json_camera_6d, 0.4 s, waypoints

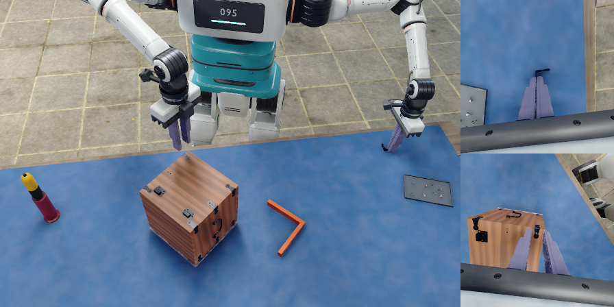R -132 -32 1098, 0 64 77, 64 -59 49, 23. L 564 -20 1406, -5 67 74, -13 -74 66, 0. Base. Camera 1091, 1 -63 -78
{"right": {"position": [-0.132, -0.032, 1.098], "rotation": [-0.766, -0.496, 0.409, 0.643, -0.591, 0.487], "gripper": 0.023}, "left": {"position": [0.564, -0.020, 1.406], "rotation": [-0.990, 0.068, -0.124, -0.133, -0.742, 0.657], "gripper": 0.000}, "base": [0.000, 0.000, 0.000]}

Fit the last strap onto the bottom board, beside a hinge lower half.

{"right": {"position": [-0.129, -0.033, 1.098], "rotation": [-0.793, -0.469, 0.389, 0.609, -0.620, 0.494], "gripper": 0.026}, "left": {"position": [0.564, -0.021, 1.405], "rotation": [-0.990, 0.067, -0.124, -0.133, -0.742, 0.657], "gripper": 0.000}, "base": [0.000, 0.000, 0.000]}
